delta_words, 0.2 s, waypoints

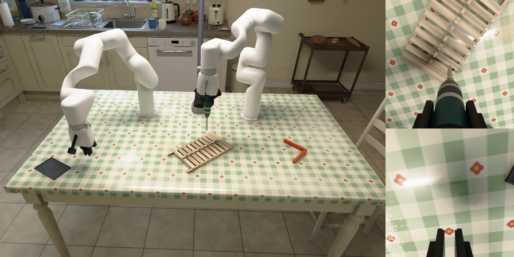R -497 801 978, 2 100 8, -98 0 19, 11. L 77 629 1154, 1 100 0, -95 1 31, 34. Camera 891, 0 57 82, 100 -1 0

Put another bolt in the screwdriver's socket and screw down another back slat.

R left 52 down 5 near 12 tipaway 2 cw 16 tipright 1 L up 1 close 34
